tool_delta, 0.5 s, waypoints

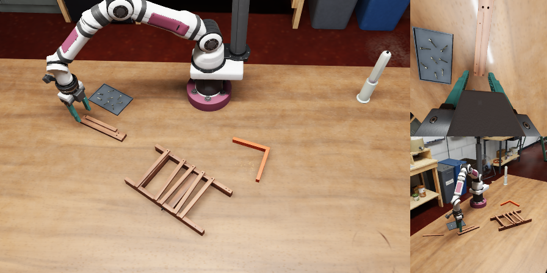R -466 1032 784, 1 100 0, -47 0 -89, 46. Camera 1084, -2 84 55, 100 3 0

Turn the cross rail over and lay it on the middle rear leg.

R499501513500500500500
